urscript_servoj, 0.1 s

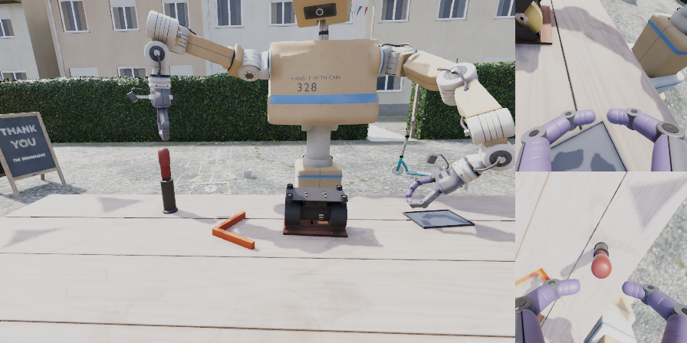R joints 129 61 -130 88 -84 15 -97, 375 -509 231, 2 -3 -100, -87 -49 0, 48, tips 0 -32 130, 0 32 131. L joints 76 18 -125 34 -59 71 104, 389 206 54, -39 -65 -66, -92 27 27, 12, tips 0 15 130, 0 -14 130. Torso joints 510. Base. Camera 1160 -163 366, -96 -8 -28, -8 100 -2
servoj([2.2469, 1.0620, -2.2738, 1.5397, -1.4609, 0.2658, -1.6994]) # right
rq_move(159) # right
set_thumb([0.000, -0.032, 0.130]) # right
set_index([0.000, 0.032, 0.131]) # right
servoj([1.3298, 0.3058, -2.1816, 0.5917, -1.0340, 1.2345, 1.8197]) # left
rq_move(230) # left
set_thumb([0.000, 0.015, 0.130]) # left
set_index([0.000, -0.014, 0.130]) # left
set_torso([0.510])
set_base([0.000, 0.000, 0.0000])

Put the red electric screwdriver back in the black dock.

halt
